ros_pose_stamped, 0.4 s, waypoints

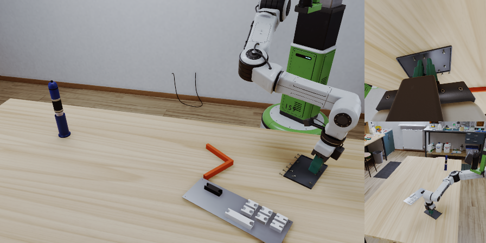R 652 456 33, 2 -17 -99, 100 9 0, 11. Base. Camera 1517 776 721, -56 -64 -53, -75 66 0
pose: {position: {x: 0.6524, y: 0.4559, z: 0.0332}, orientation: {x: 0.671, y: 0.736, z: -0.056, w: 0.065}}
gripper: {position: 0.0111}
base: {forward: 0.0000, left: 0.0000, turn_left: 0.000}

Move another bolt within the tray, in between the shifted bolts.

pose: {position: {x: 0.6627, y: 0.4495, z: 0.0452}, orientation: {x: 0.805, y: 0.590, z: -0.040, w: 0.050}}
base: {forward: -0.0005, left: 0.0001, turn_left: 0.000}
